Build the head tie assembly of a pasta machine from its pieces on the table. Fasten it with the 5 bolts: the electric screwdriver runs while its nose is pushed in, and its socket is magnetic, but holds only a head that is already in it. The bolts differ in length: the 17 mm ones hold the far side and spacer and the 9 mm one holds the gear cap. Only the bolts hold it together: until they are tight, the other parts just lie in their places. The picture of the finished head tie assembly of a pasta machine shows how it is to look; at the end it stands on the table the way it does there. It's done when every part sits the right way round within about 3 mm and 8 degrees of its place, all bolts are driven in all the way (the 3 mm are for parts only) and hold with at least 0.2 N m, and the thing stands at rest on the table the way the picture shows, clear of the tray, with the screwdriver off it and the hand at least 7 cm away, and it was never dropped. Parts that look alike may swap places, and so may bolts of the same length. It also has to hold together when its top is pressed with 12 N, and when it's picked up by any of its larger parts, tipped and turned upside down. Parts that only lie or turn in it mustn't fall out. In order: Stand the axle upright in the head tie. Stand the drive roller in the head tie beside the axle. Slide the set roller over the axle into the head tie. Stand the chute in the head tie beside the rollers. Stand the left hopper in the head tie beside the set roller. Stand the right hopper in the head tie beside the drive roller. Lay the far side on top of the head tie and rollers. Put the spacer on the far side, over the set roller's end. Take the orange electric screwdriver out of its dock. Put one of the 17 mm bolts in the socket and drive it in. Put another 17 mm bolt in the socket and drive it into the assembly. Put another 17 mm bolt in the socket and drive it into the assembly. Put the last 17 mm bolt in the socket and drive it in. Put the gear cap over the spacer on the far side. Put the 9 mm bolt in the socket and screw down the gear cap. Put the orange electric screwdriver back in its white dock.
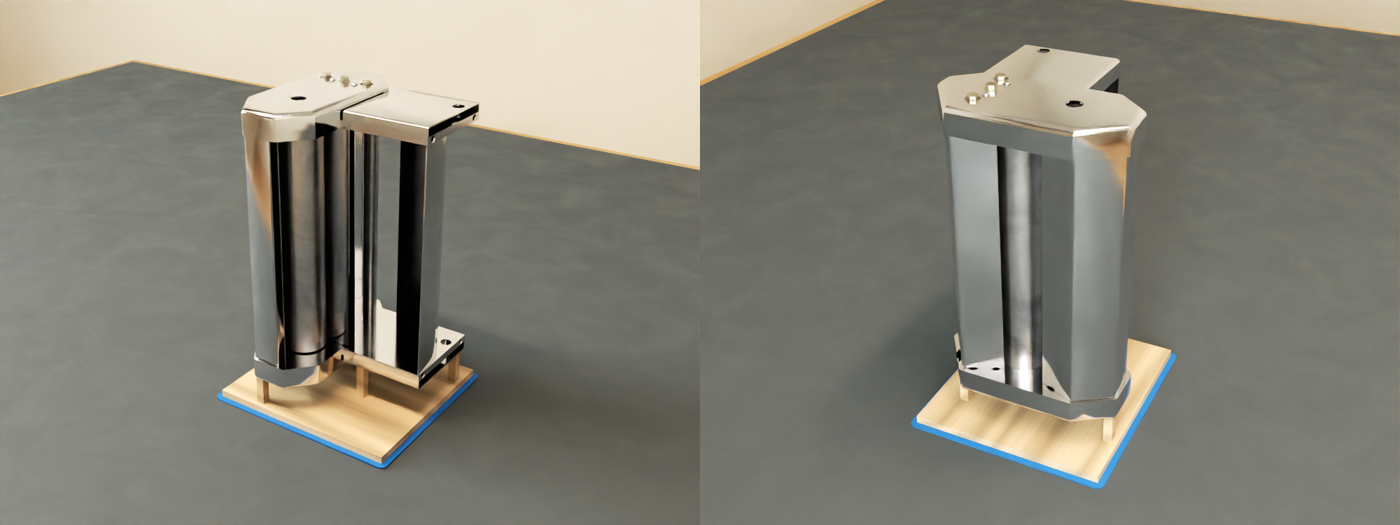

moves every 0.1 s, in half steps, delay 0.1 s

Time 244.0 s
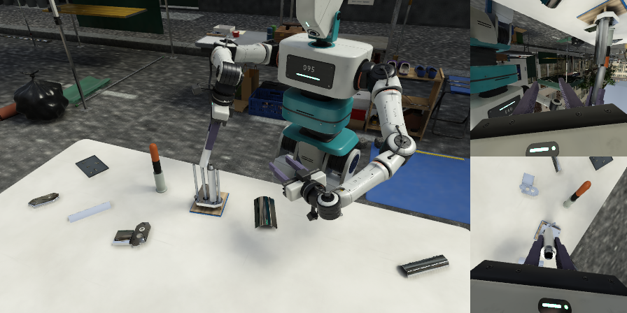C535 R472647486471595506495493600029e486591555 L532662479459510591410512458054e619638460

R497504500
R496504501
R496504501
R496504501
R493504501
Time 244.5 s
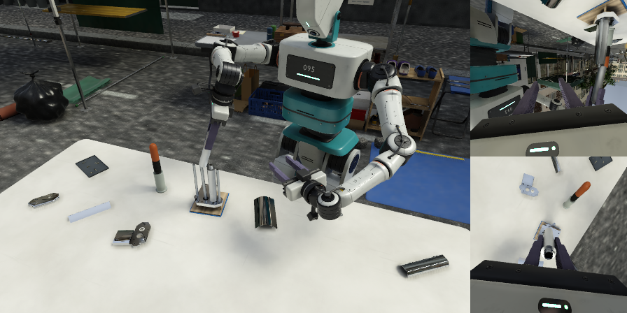C535 R472647486470595506495493600029e486591555 L533662479459510591410512458054e619638460

R491504502499500498500
R489504502498500494500
R487502503498500491500
R486504502498500489500
R484504503498500486500
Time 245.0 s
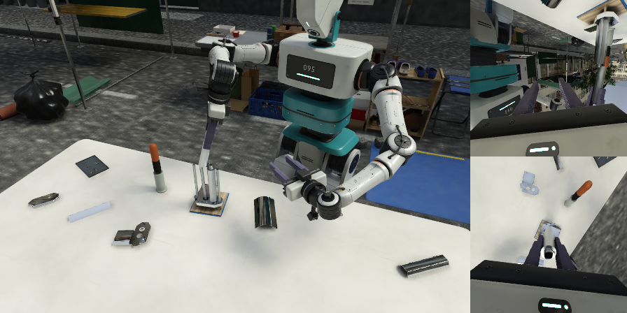C535 R470646486475597504494494600029e484591557 L533662479459510591410512458054e619638460

R484504503497500484500
R487506503497500487500
R487506503497500487500
R487506503498502486500
R489506502497500487500
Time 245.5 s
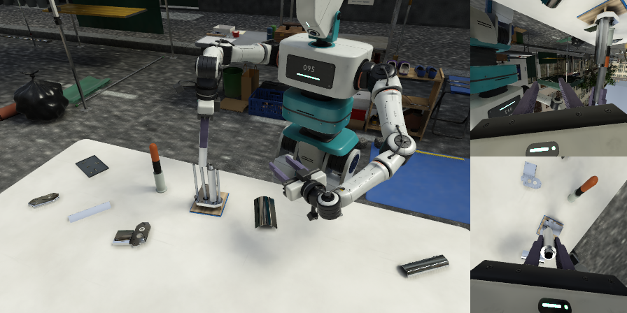C535 R468646487489599501493498600029e482593558 L533662479459510591410512458054e619638460

R491506502498500489500
R494504502498500491500
R496504501500500494500
R497504500500500497500
hold
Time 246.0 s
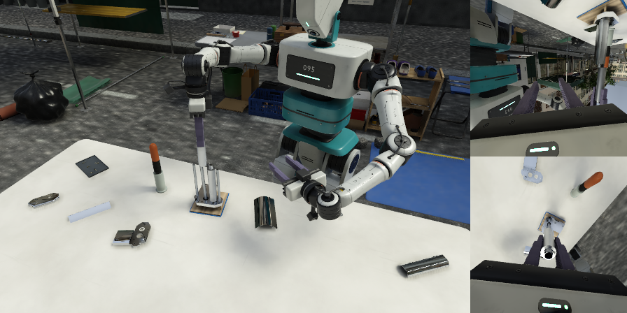C535 R466645487499600499494501600029e481594559 L532662479459510591410512458054e619638460

hold
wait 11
R498500501
R498496501
R498490501
R500488500
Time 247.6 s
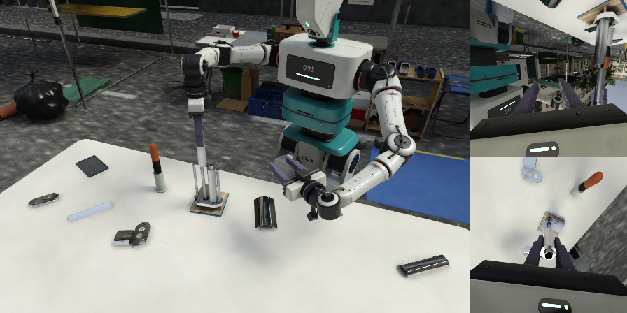C535 R465645488499600499494501600029e481594559 L532662479459510591410512458054e619638460

hold
hold
hold
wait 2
R509502498502500511500
R519504494504500523500
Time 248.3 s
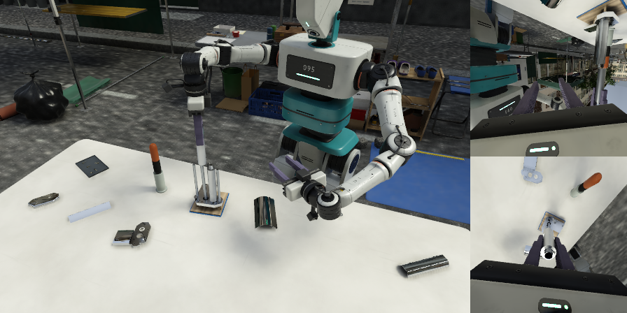C535 R465644488498600499494501600029e482593559 L532662479459510591410512458054e619638460

R524502495505500527500
R524500497507500526500
R518502500506500519500
R511502498505500515500
R507500499504500510500
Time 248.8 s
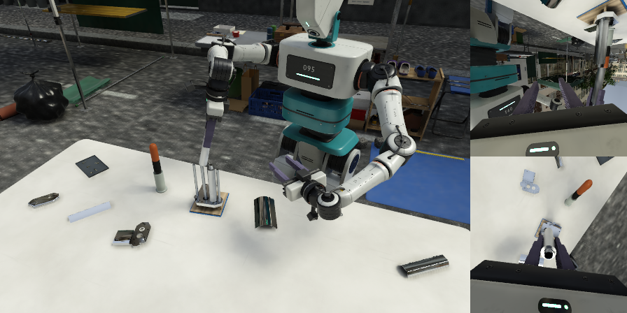C535 R471645487476597504494494600029e484591557 L532662479459510591410512458054e619638460

R507498499501500507500
hold
R501498502
hold
hold
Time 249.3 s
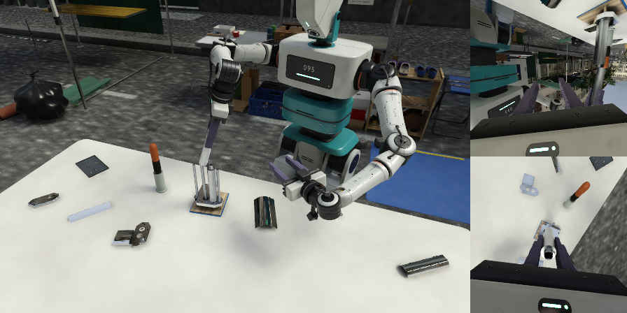C535 R472645486471596505494493600029e485590556 L532662479459510591410512458054e619638460

R500498500501500502500
hold
R500502500
R500506500
R500508500
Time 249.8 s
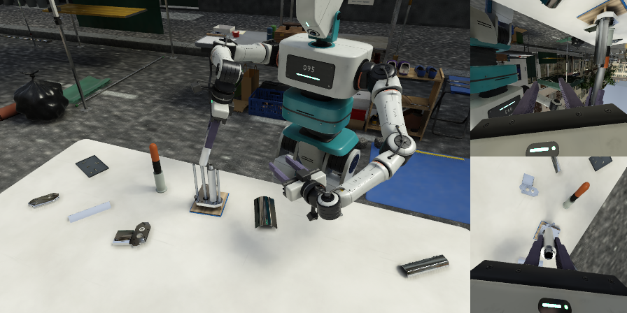C535 R472646486471595505494493600029e485590556 L532662479459510591410512458054e619638460

R502508499
R503506500
R503508500
R500500500500500500500
hold
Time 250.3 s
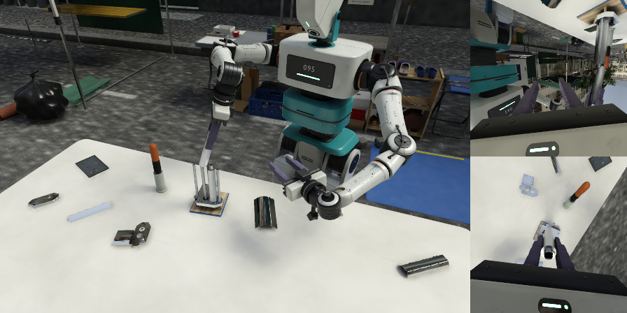C535 R472647486469595506495492600029e485591556 L533662479459510591410512458054e619638460

hold
hold
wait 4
R500500500499500498500
R500502500
R497502500
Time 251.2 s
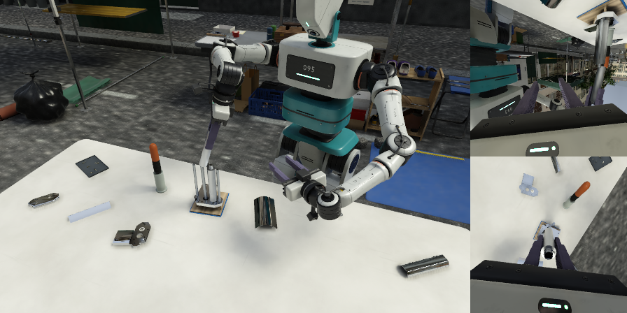C535 R472647486470595505495493600029e485591556 L532662479459510591410512458054e619638460

R496504501
R496504501
R496504501
R494504500
R493504501
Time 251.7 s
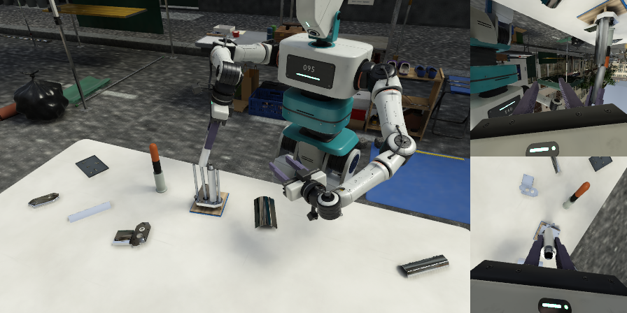C535 R471647487470595505495493600029e485591556 L533662479459510591410512458054e619638460

R490502501499500496500
R489502502499500490500
R487502503497502487500
R485504505495502485500
R484504503497500484500
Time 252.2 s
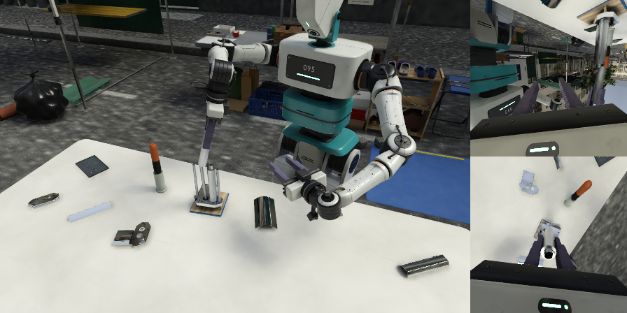C535 R470646487477597504495494600029e484592557 L533662479459510591410512458054e619638460

R486506502498500486500
R489506502497500487500
R489506502495500485500
R489506502497500487500
R491506502498500489500
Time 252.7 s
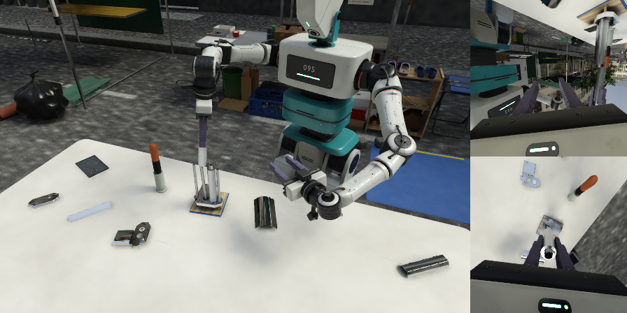C535 R467646488491600501494499600029e481593559 L533662479459510591410512458054e619638460

R493506501498500489500
R494504502498500491500
R496504501499500496500
hold
hold
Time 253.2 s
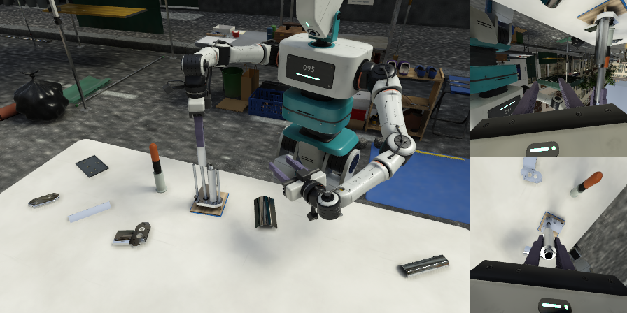C535 R465646488499600499494501600029e480594560 L532662479459510591410512458054e619638460

R500502500
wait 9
R500500500
R498496501
R498492501
R500490500
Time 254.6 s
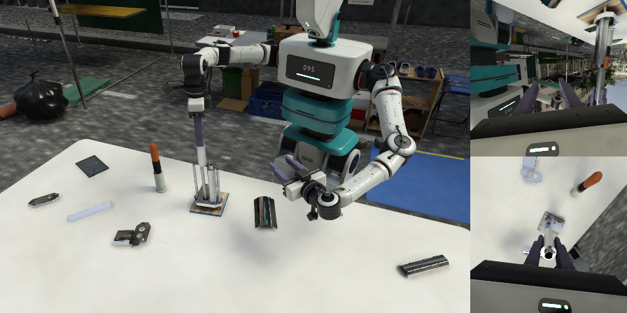C535 R465645488499600499494501600029e480594560 L532662479459510591410512458054e619638460

R503490500
R503494500
hold
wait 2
R502498499501500502500
R507500496502500511500
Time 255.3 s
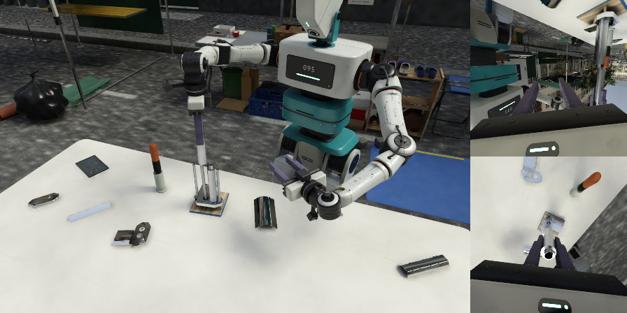C535 R465644488499600499494501600029e481593560 L532662479459510591410512458054e619638460

R518504493504500523500
R522504492507500526500
R522500492505500524500
R518500493504500520500
R513500494503500516500
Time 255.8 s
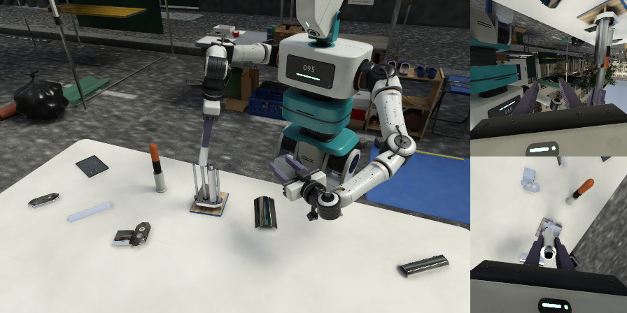C535 R470645486478598503494495600029e484591557 L532662479459510591410512458054e619638460

R509502495504500510500
R507502496504500507500
R504502499501500504500
hold
hold
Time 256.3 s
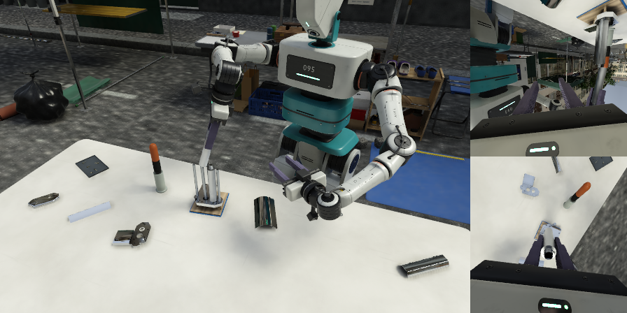C535 R472646485471595506495493600029e487591554 L532662479459510591410512458054e619638460

hold
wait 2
R500502500
R500504500
R500504500
R499504498
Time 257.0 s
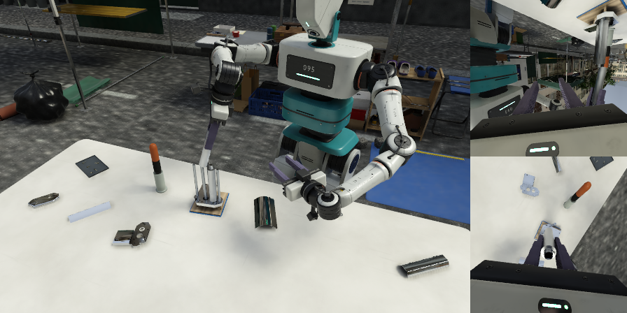C535 R472646485471596505495493600029e486591555 L532662479459510591410512458054e619638460

R499504498
R502506499
R502508499
R500498500
hold
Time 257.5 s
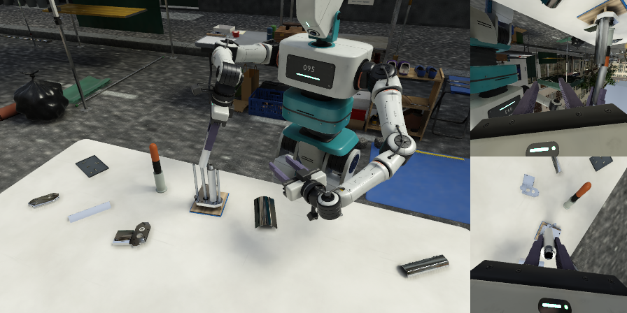C535 R472647485470595506495493600029e487591554 L533662479459510591410512458054e619638460

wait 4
R500500500
hold
hold
R500502500
R498504501
R496504501
R496502501
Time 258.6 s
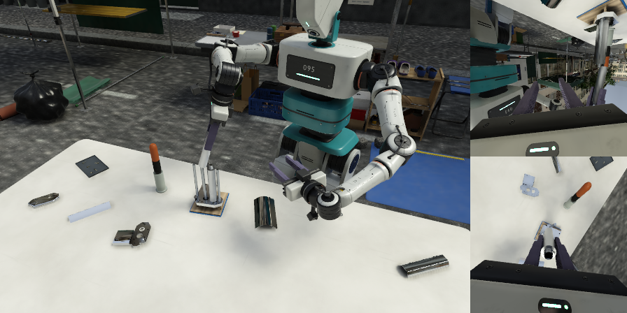C535 R472647485470595505495493600029e486591555 L532662479459510591410512458054e619638460

R494502500
R493504501
R493502501499500498500
R490502504498500494500
R487500503499500490500
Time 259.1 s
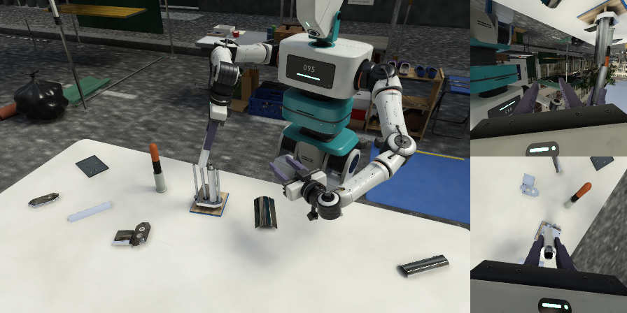C535 R471646485472596505495493600029e486591555 L533662479459510591410512458054e619638460

R486502502498500489500
R487502503497500487500
R487502503495500485500
R487504503497500484500
R489504502498500486500
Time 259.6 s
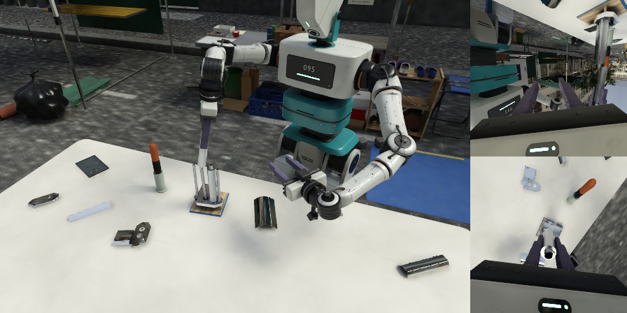C535 R468646486484599502494497600029e483592557 L533662479459510591410512458054e619638460

R489504502497500487500
R491504502498500489500
R493504501498500489500
R494504500498500491500
R496504501498500494500
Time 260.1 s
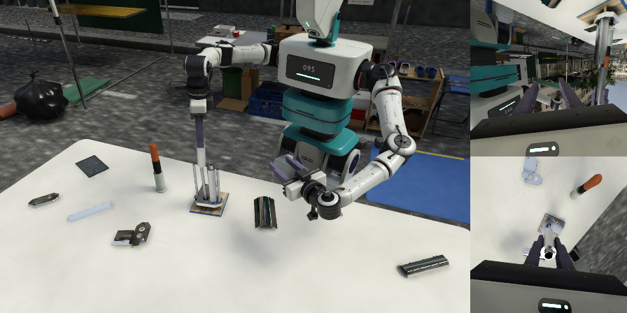C535 R465645486497600500494500600029e483593557 L532662479459510591410512458054e619638460

hold
hold
hold
R500502500
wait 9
R499500498
R500496497
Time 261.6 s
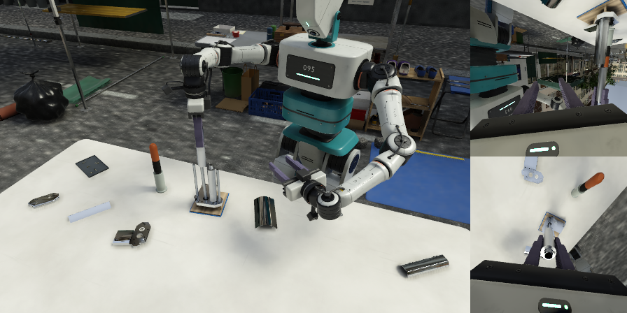C535 R465645487499600499494501600029e482594558 L532662479459510591410512458054e619638460

R502492499
R501490502
R501490502
hold
hold
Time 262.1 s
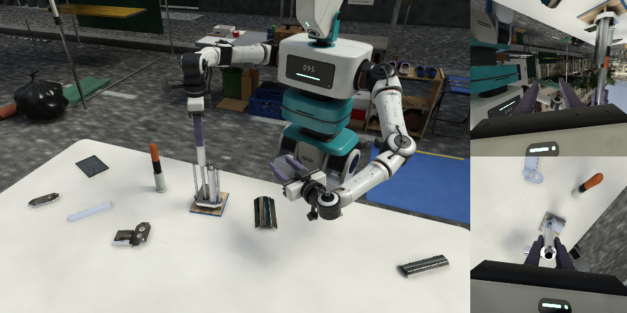C535 R465644487499600499494501600029e483593558 L532662479459510591410512458054e619638460

hold
hold
R502500499501500504500
R509502498503500513500
R517504498505500524500
R520504499505500527500
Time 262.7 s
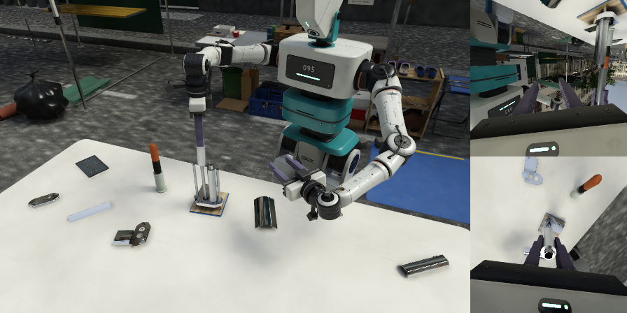C535 R466644486494600500494500600029e483592558 L532662479459510591410512458054e619638460

R517504498505500524500
R513502500506500519500
R513502500503500513500
R510500499502500509500
R506500500502500506500
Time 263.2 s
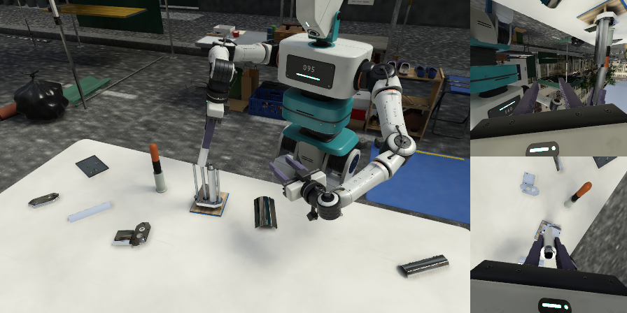C535 R470646486473596504494494600029e485591556 L532662479459510591410512458054e619638460

R503498500
hold
hold
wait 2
R500500500
R500502500
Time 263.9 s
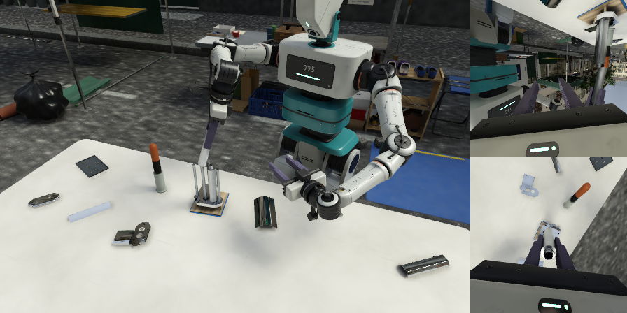C535 R471646486471596505495493600029e486591555 L532662479459510591410512458054e619638460

R501502502
R503504500
R503504500
R502504499
R499506498
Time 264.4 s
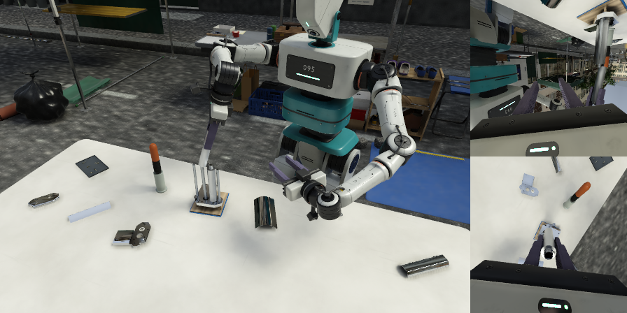C535 R471646486471595505495493600029e486591555 L532662479459510591410512458054e619638460

R499508498500500500500
R500498500
hold
hold
hold
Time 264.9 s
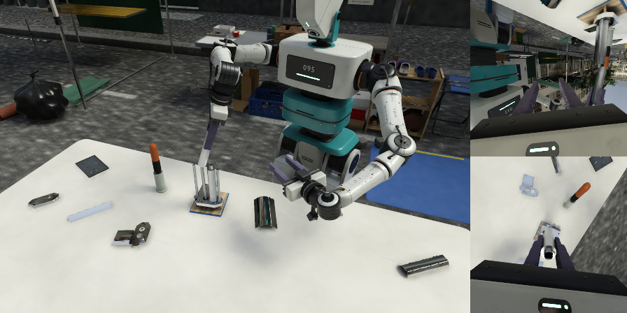C535 R471646486471595506495493600029e486591555 L532662479459510591410512458054e619638460

hold
hold
R500500500
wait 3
R497502500
R496502501
R496502501
R496500501
R493500501
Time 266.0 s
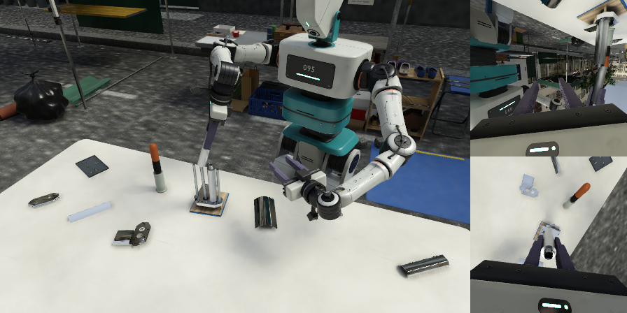C535 R471646486471595505495493600029e486591555 L533662479459510591410512458054e619638460

R491500502499500498500
R490500501498500494500
R490500501496500490500
R489500502497500487500
R489502502497500487500
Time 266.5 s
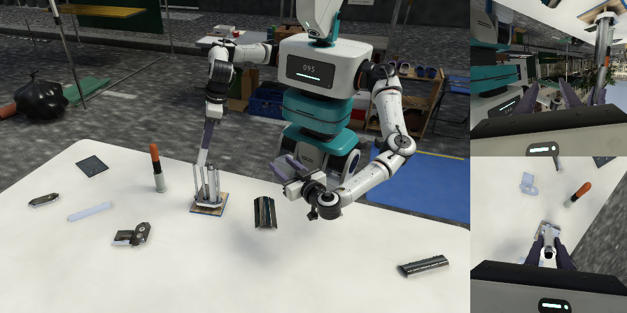C535 R469646487476597504495494600029e484591557 L532662479459510591410512458054e619638460

R490500501495500485500
R490502501495500485500
R489502502495500485500
R491502502498500486500
R493502501498500489500
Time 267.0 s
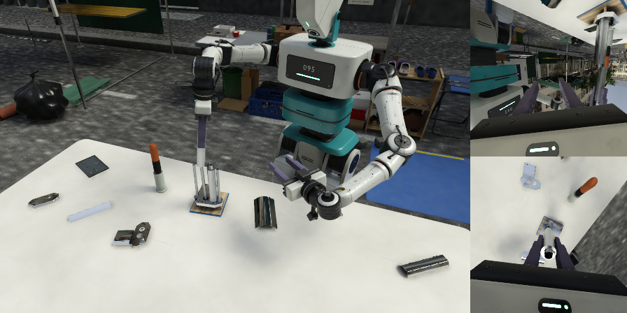C535 R466646487490599501494499600029e482593559 L532662479459510591410512458054e619638460

R496502501498500491500
R496502501498500491500
R497502500499500493500
hold
hold
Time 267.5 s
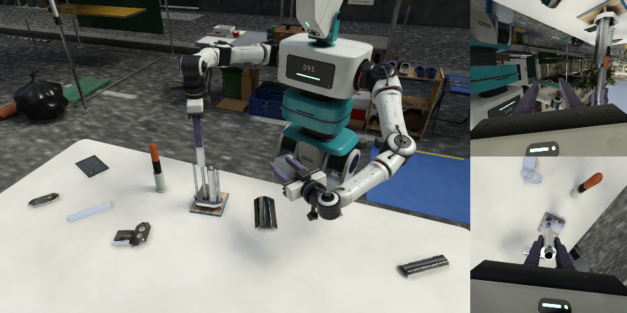C535 R464646488499600499494501600029e481594559 L532662479459510591410512458054e619638460

R500500500
hold
hold
hold
hold
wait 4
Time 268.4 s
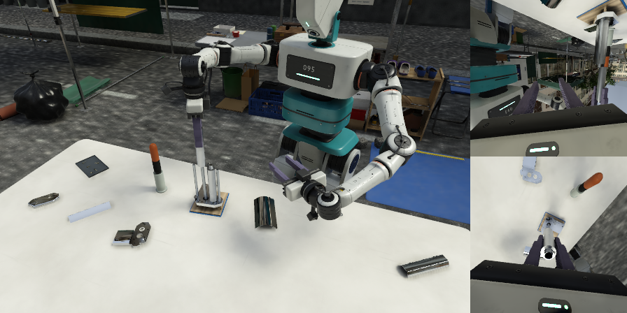C535 R464646488499600499494501600029e481594559 L532662479459510591410512458054e619638460

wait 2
R500496500
R501490502
R501486502
R500486503
R500490500
R500496500
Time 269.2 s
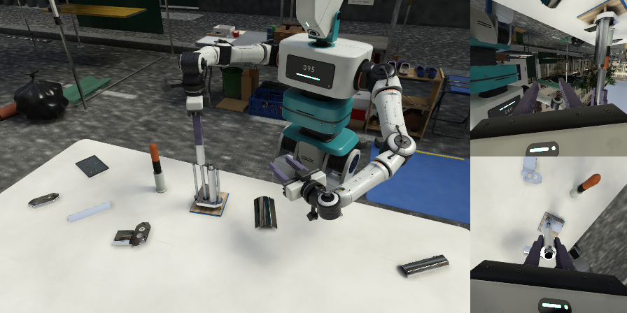C535 R464644488499600499494501600029e482593559 L532662479459510591410512458054e619638460

hold
hold
hold
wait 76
R500492500
R502488499501500502500
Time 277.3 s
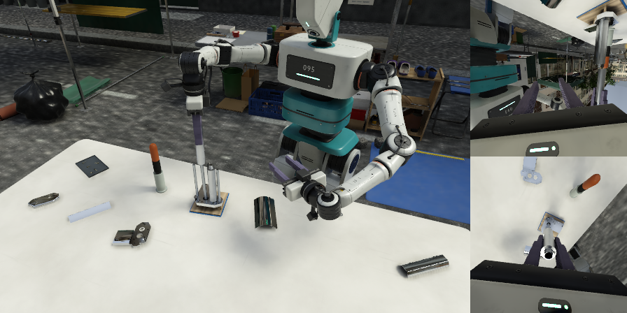C535 R464644488499600499494501600029e482593559 L532662479459510591410512458054e619638460

R513490497502500509500
R524494495503500516500
R530496495503500519500
R534496497503500519500
R530496495504500517500
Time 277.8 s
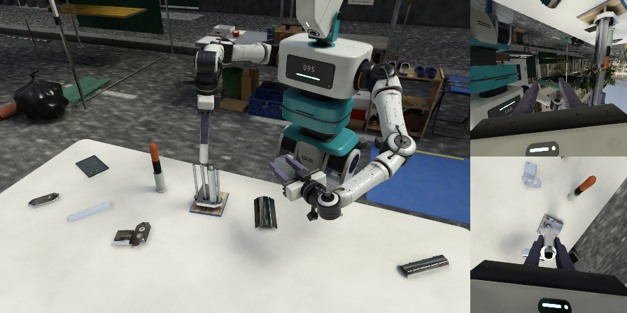C535 R470642487487599501494498600029e483591558 L532662479459510591410512458054e619638460

R528496492504500517500
R523496493503500516500
R519496497503500513500
R514498498502500509500
R511500498502500506500
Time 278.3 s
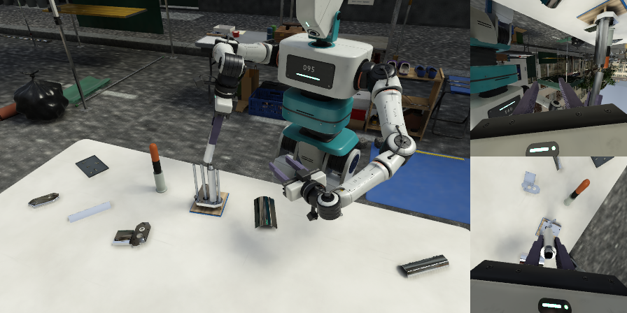C535 R476641485473596505495493600029e487588555 L532662479459510591410512458054e619638460

hold
hold
hold
hold
R500498500498500501500
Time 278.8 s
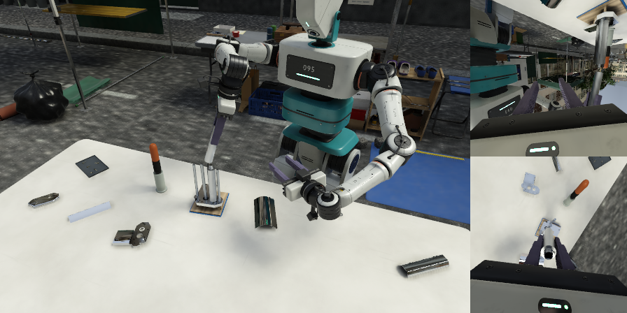C535 R477641485471595506495493600029e489588554 L532662479459510591410512458054e619638460

hold
hold
hold
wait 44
R500500500
R489506502
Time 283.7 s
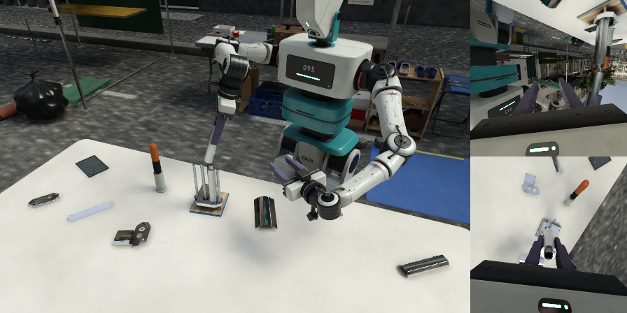C535 R477641485470595505495493600029e488588554 L532662479459510591410512458054e619638460

R474514507
R474516507
R481512506
R490504504
R494502502
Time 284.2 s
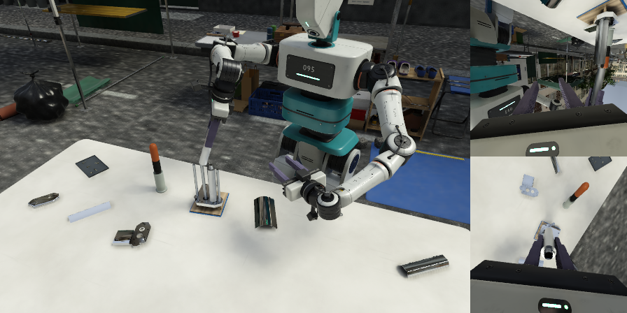C535 R472645486470595505495493600029e486590556 L532662479459510591410512458054e619638460

hold
hold
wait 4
R500502500
R500506500
R500506500
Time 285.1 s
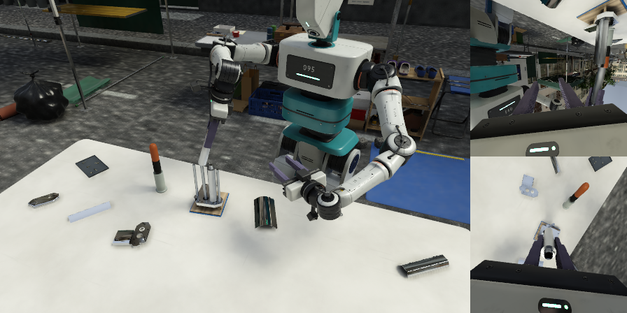C535 R471646487470595505495493600029e485590556 L532662479459510591410512458054e619638460

R500504500
R500504500
R500506500
R503508500
R500500500500500500500
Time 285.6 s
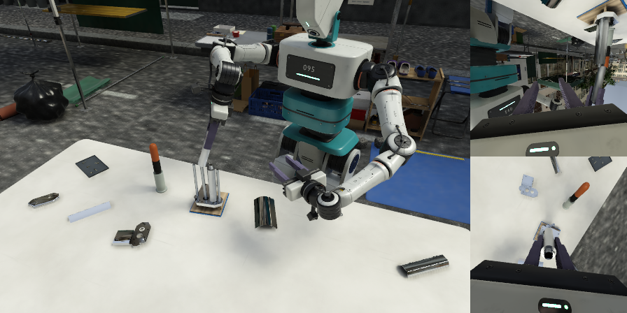C535 R471647487470595505495493600029e485591556 L533662479459510591410512458054e619638460

hold
hold
hold
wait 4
R502500499500500497500
R502502499
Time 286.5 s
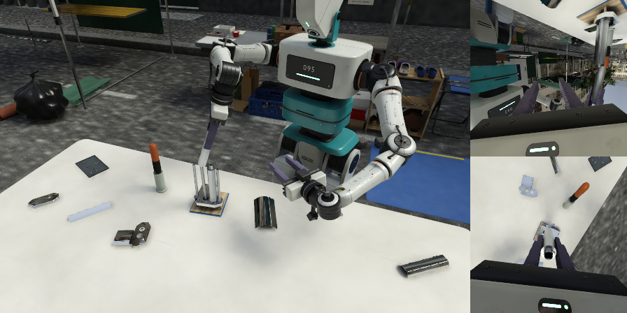C535 R471647487470595505495493600029e485591556 L532662479459510591410512458054e619638460

R500502500
R497504500
R496504501
R494504502
R493502501
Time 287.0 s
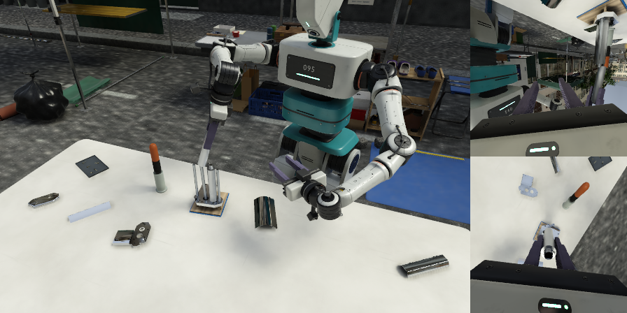C535 R471647487470595506495493600029e485591556 L533662479459510591410512458054e619638460

R493504501
R493500501497500497500
R493498501496500493500
R490500504498500489500
R489500502498500486500
